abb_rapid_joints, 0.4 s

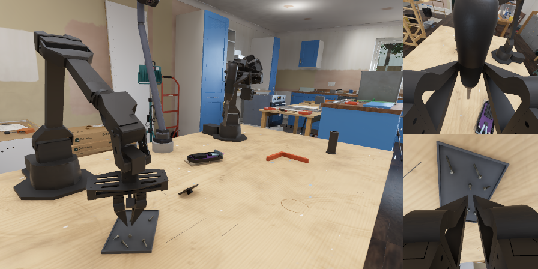R joints 0 19 101 5 70 -155, 436 -450 41, -18 8 -98, -45 -89 1, 8. L joints 43 8 86 62 46 113, 360 9 323, 5 -93 -38, -99 -9 9, 32. Camera 836 -689 337, -64 74 -23, 75 66 4
T_ROB_R: MoveAbsJ [0.4,19.1,101.3,5.2,70.3,-155.0], vmax, fine, tool0;
T_ROB_R: g_MoveTo 8.0;
T_ROB_L: MoveAbsJ [43.3,7.5,86.0,62.5,46.2,112.5], vmax, fine, tool0;
T_ROB_L: g_MoveTo 32.1;

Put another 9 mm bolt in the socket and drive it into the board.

T_ROB_R: MoveAbsJ [0.4,19.9,101.4,5.2,69.4,-155.1], vmax, fine, tool0;
T_ROB_R: g_MoveTo 8.4;
T_ROB_L: g_MoveTo 27.1;
